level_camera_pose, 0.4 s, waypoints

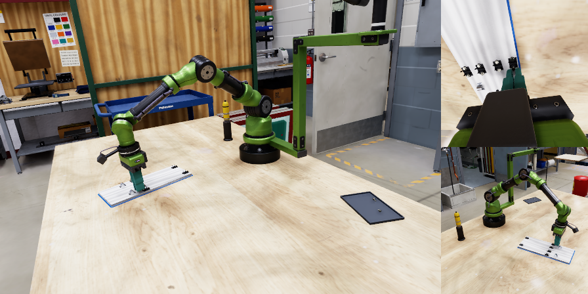R -312 442 918, 5 100 4, 63 0 -78, 6. Camera 473, -3 33 94, 100 8 0
R422610480505600504563500422006

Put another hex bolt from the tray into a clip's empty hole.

R422611480505600504563500422000
